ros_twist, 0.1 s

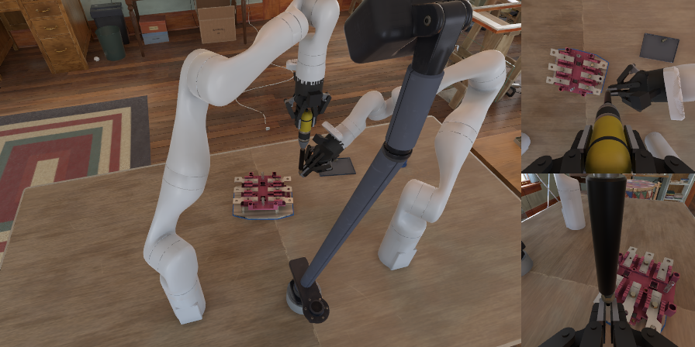R 354 -123 169, -21 80 -56, 97 26 0, 5. L 349 -101 388, 0 0 -100, 0 -100 0, 35. Camera -408 223 989, 68 -17 -71, -25 -97 -1

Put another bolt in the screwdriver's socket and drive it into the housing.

right_twist: {linear: {x: -0.002, y: -0.003, z: 0.026}, angular: {x: 0.00, y: 0.00, z: 0.00}}
right_gripper: {position: 0.000}
left_twist: {linear: {x: 0.000, y: 0.000, z: 0.000}, angular: {x: 0.00, y: 0.00, z: 0.00}}
left_gripper: {position: 0.000}
